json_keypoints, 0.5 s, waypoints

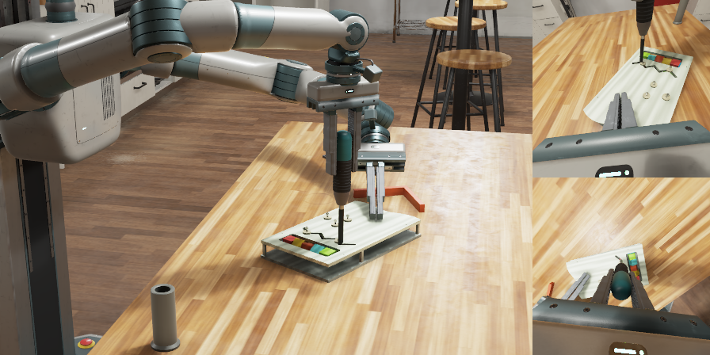R 722 -119 198, 0 0 -100, -72 -70 0, 35. L 759 30 55, 22 -76 -61, -96 -27 0, 4. Base. Camera 1136 -1682 720, -32 89 -32, 94 34 -1
{"right": {"points": [722.7, -119.0, 318.4, 741.9, -99.8, 198.3, 702.9, -137.9, 198.4]}, "left": {"points": [733.6, 121.9, 127.7, 748.0, 27.0, 54.8, 770.8, 33.4, 54.8]}, "base": [0.0, 0.0, 0.000]}

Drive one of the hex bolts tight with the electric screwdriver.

{"right": {"points": [722.6, -119.1, 312.7, 730.0, -112.2, 192.7, 715.8, -126.2, 192.7]}, "left": {"points": [734.1, 121.7, 124.4, 746.6, 26.9, 50.5, 772.5, 34.1, 50.6]}, "base": [0.3, -0.1, 0.000]}
